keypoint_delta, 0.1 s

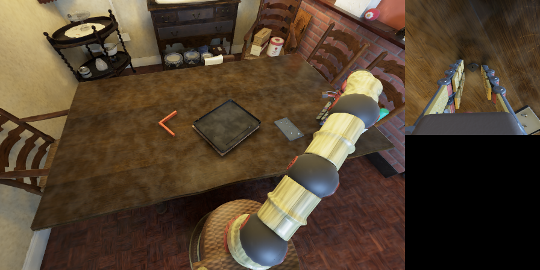R 701 732 623, 0 100 -1, -26 -1 -97, 33. Base. Camera 1523, 0 82 57, 100 0 0

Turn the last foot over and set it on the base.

R500508500500500501500500501
